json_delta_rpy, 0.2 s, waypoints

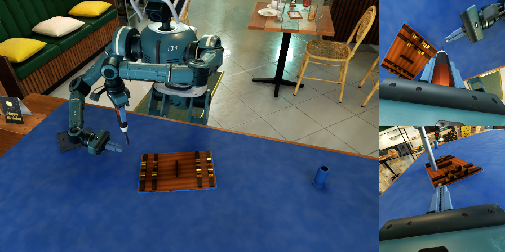R 489 -62 818, -9 97 -21, 100 9 -2, 2. L 480 -22 1000, 0 0 -100, -64 -77 0, 30. Base. Camera 1201 519 1663, -72 -26 -64, -32 95 -3

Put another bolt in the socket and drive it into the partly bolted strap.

{"right": {"position": {"x": -0.1, "y": 5.9, "z": 2.1}, "rotation": {"roll": -0.2, "pitch": -0.3, "yaw": 0.0}, "grip": 0.00}, "left": {"position": {"x": 1.3, "y": -13.7, "z": -7.3}, "rotation": {"roll": 0.3, "pitch": -0.4, "yaw": 1.3}, "grip": 0.00}, "base": {"forward": 0.0, "left": -0.4, "turn_left": 0.0}}
